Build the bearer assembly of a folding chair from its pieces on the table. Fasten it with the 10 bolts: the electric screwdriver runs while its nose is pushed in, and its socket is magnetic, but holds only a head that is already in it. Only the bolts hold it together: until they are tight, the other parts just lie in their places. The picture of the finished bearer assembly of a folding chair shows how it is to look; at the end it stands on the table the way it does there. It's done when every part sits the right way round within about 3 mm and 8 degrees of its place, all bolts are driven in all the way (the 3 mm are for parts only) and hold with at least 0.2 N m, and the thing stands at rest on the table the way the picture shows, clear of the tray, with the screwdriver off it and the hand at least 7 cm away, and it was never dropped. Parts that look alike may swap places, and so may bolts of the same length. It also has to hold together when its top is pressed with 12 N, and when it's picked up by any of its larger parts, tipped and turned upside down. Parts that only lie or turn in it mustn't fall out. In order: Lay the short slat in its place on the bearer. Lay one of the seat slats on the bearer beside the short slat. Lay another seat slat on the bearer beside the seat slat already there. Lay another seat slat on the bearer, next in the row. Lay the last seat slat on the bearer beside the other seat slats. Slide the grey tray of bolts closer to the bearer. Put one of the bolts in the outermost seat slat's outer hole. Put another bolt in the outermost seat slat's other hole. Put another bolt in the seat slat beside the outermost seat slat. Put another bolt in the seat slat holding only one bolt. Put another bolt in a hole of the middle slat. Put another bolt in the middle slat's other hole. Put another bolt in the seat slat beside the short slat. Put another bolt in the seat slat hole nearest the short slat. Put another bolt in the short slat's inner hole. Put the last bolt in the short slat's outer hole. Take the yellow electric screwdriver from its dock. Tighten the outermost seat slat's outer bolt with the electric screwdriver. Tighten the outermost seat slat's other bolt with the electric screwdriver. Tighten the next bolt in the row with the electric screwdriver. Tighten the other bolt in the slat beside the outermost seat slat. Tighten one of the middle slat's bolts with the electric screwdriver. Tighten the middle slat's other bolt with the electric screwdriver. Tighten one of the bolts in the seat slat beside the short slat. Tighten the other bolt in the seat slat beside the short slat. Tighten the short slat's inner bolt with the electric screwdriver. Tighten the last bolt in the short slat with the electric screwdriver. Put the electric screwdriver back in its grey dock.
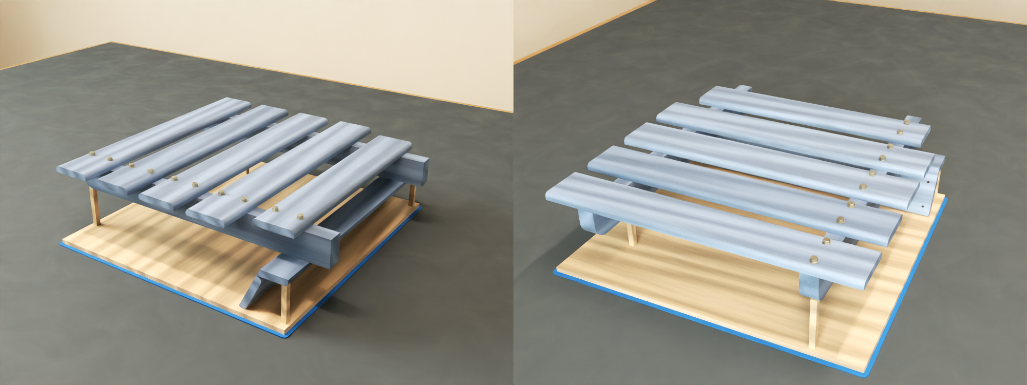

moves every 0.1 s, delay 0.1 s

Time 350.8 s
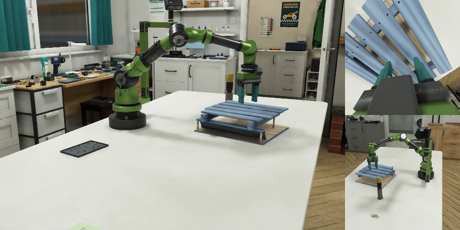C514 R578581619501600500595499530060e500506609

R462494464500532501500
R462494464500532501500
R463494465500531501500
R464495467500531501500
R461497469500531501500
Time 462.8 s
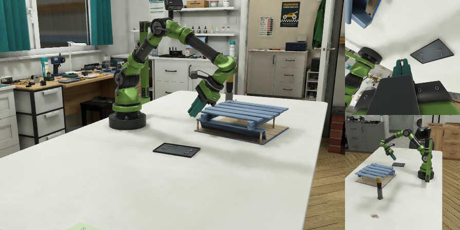C514 R520580578449583522535543417006e489500602

R524486542513482484500
R525489544512482484500
R525491545511482484500
R525491545510481484500
R526491543509481483500
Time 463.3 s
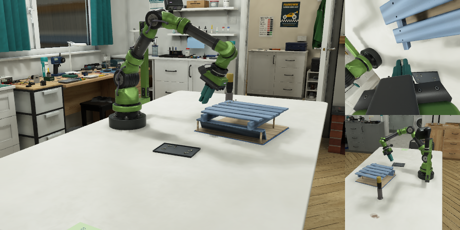C514 R533574601466591525573542446006e484493610

R526496543509481483500
R527503543508481483500
R528508541507481483500
R528511539506481483500
R528513537505481483500
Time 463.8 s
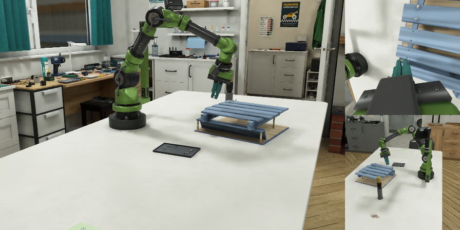C514 R548576623485594529596521482006e485492613

R527514533504483484500
R521514525503487488500
R514513516501491492500
R507510508501495495500
R502508503
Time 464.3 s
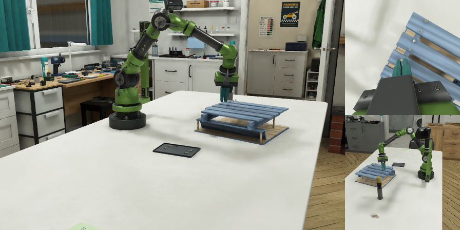C514 R558583635497595532600501504006e489495612

R501506500
hold
R501501499
hold
hold
hold
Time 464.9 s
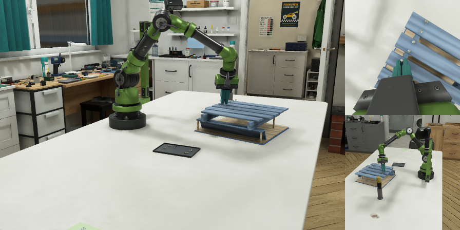C514 R558585635498595532600501504006e490496612

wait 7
R500501499
R501504498
R501504497
R500503498
R500502500
R501502501
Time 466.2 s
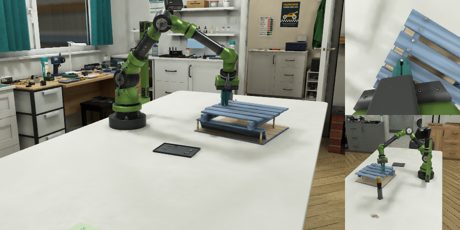C514 R558586634498595532600501504006e491497611

R501502502
R500502502
R499502503
R498502502
hold
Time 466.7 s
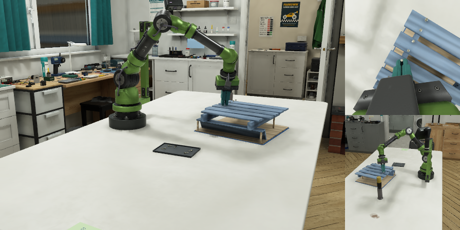C514 R559586635498595532600501504006e491497611

R498501499500500500500
R499501499
R500501498
R500501499
R500502500
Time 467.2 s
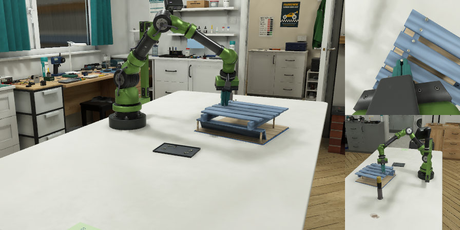C514 R559587634498595532600501504006e491497611

R499502501
hold
hold
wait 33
R499501501500500501514
R499501501500500501506
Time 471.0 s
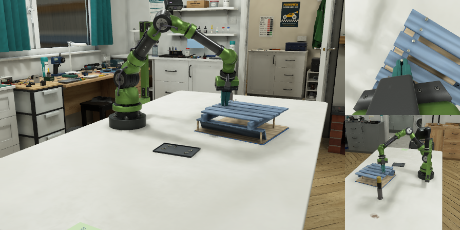C514 R559587634498595532600501504006e491497611

hold
hold
R501501500
hold
hold
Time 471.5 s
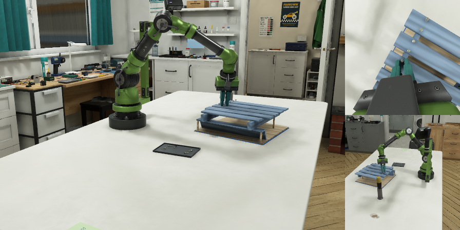C514 R558587635498595532600501504012e491497611

R500499500
R499497499
R499492494500502501500
R498488488500505504500
R496486478499510508500
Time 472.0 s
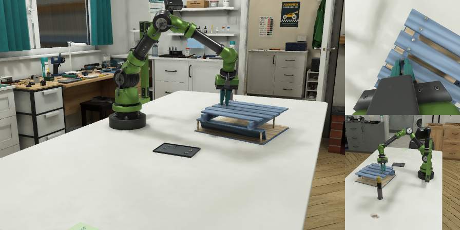C514 R558584632496595532600504501012e490496611

R493485469498515512500
R490486460498519516500
R488488456497522518508
R487490454496522519500
R487492456495522519500
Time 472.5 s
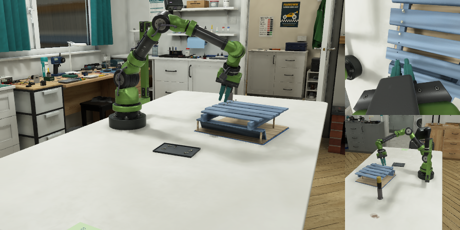C514 R552577611480593532589530465017e491498608

R485496456493522519500
R482502456492522519500
R480507454492522519500
R479509452491521518500
R478510453490520518500
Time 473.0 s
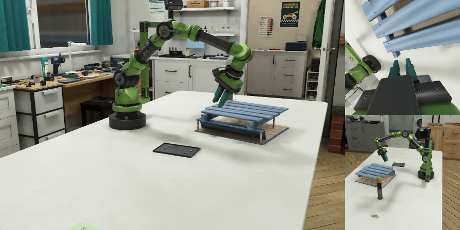C514 R542578587462587531552548429020e497507602

R478511456489520519500
R478514460488520519500
R478516464487520518500
R477520466486519518500
R476523466486518518500
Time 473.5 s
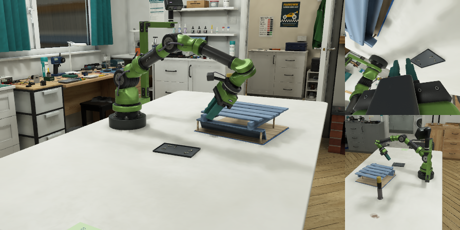C514 R530585566445578530505539408020e503520595

R475525468485517518500
R475526469484517517500
R477525472484515516500
R480524475486513515500
R485521481489510511500
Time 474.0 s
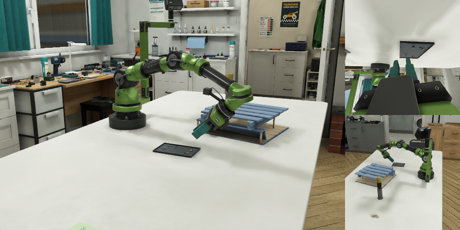C514 R518599551431566529469509405020e506538588

R490518487492507507500
R495511493495503504500
R498506497498501502500
R500502499
hold
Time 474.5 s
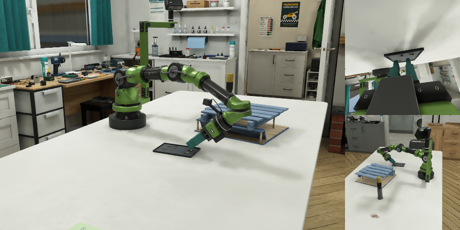C514 R515604547428563529462498408020e506545586

hold
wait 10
R499501500500500500491
R498503499
R498505499
R499506499
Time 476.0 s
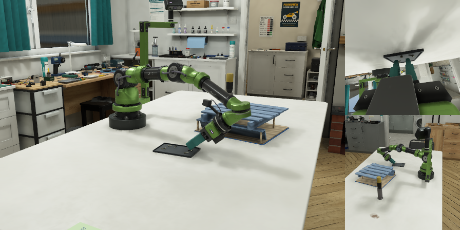C514 R514605547428563528462499407011e506545586

R500505500
R500503500
R500502500
R499502500
hold
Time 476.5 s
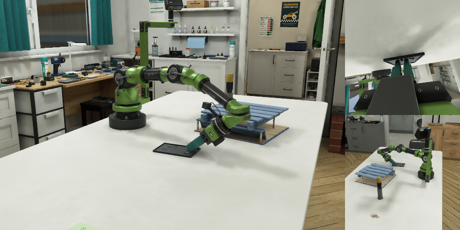C514 R514607547428563528462499407011e506546585

R500501500
hold
hold
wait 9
R500501500500499500489
hold
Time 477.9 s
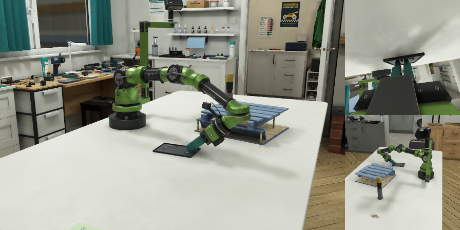C514 R514607547428563528462499407011e506546585

hold
hold
hold
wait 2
R500499501
R501497502501500499500
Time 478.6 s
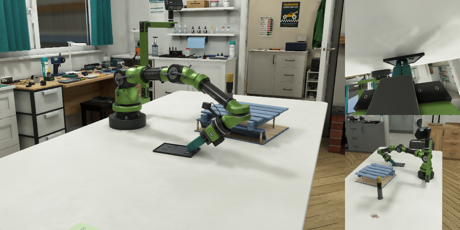C514 R514607547428563528463499407006e506546586

R505490505504497496500
R511484509507494493500
R518477515511490489500
R523473521514487486500
R526469525516484483500
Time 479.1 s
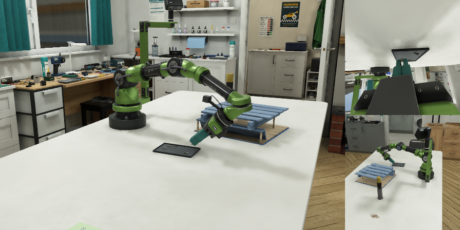C514 R520599552433569529474515404006e506535589

R528467528517482482500
R528469530516481482500
R527472533515480481500
R525476538515480481500
R524479542514480481500
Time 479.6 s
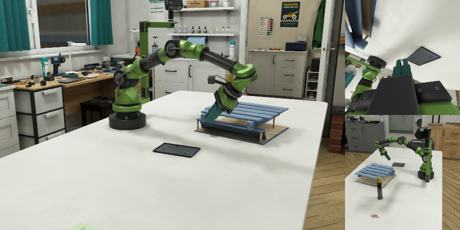C514 R534583568449581529518544412006e502517596

R522482544513479481500
R521483544511478481500e484473511
R521485544510478480500
R520488545510477480500
R517494546509477480500
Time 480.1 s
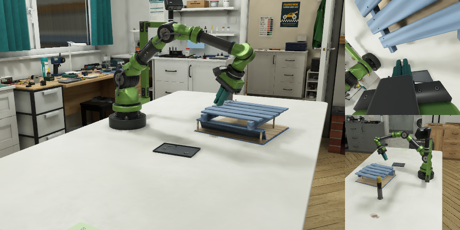C514 R546574591467590530566544440006e495504603

R514500546508477480500
R510506546506477480500
R507511547505477481500
R505513546504477482500
R504513541503479483500
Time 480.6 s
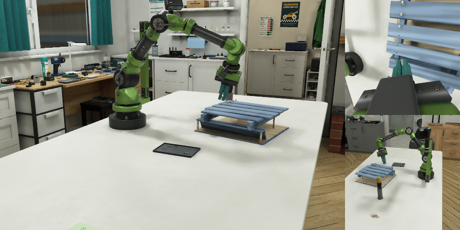C514 R552577616487594531596520481006e487495609

R503513532502484486500
R503513522501489490500
R502512512501494495500
R501509505500498498500
R500505501
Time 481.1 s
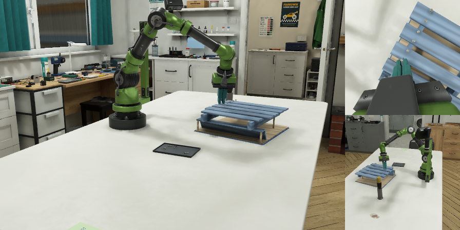C514 R554584629497595532600501504006e486494610

R500503500
hold
hold
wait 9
R500502500
R501503500
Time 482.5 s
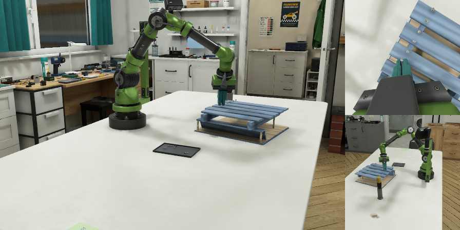C514 R554585629498595532600501504006e487494610

R502502499
R502502499
R501502499
R501502500
hold
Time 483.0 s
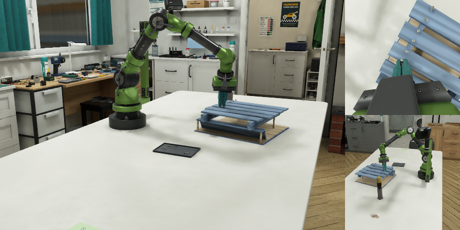C514 R555586629498595532600501504006e488495610

R501502501
R500502502
R499502503
R498501503
R498500500
hold
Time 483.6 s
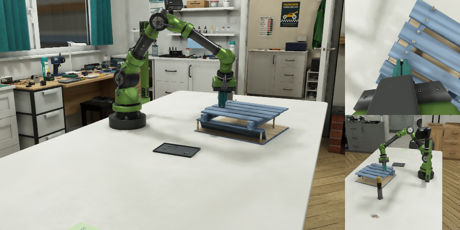C514 R555587629498595531600501504006e487495610

R499500499
R500500498
hold
R500501500
R499502501500500500500
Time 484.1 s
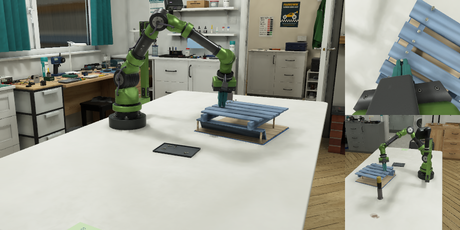C514 R555587629498595532600501504006e488495610

hold
R499501500
hold
hold
hold
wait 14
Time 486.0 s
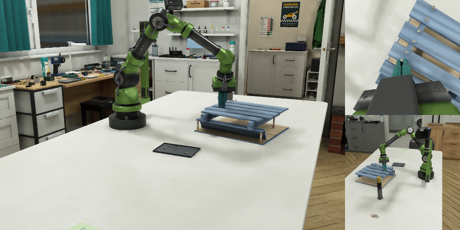C514 R555587629498595532600500504006e487495610

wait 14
R499501500500500501514
R499501500500500501506
hold
hold
hold
hold
R500499500
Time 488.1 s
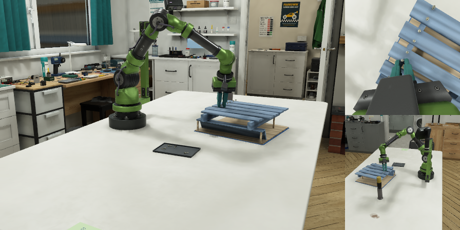C514 R554587629498595532600501504012e488495610

R500498500
R498494498500501501500
R493490494499503503500
R486488487498507506500
R479486480497512511500
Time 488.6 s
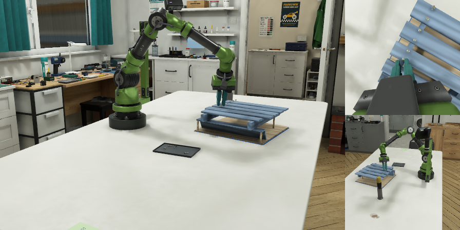C514 R552584627496595531600504501012e485493611

R472485473496515514500
R466484468494517516500
R464486466493519517508
R465491465492520518500
R466497464492519518500
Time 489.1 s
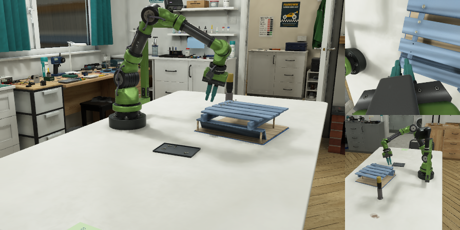C514 R535576612479594526591529469012e479489613

R467502463491519517500
R467506462489519517500
R467509462488518517500
R468511462488517516500
R470511462487517515500
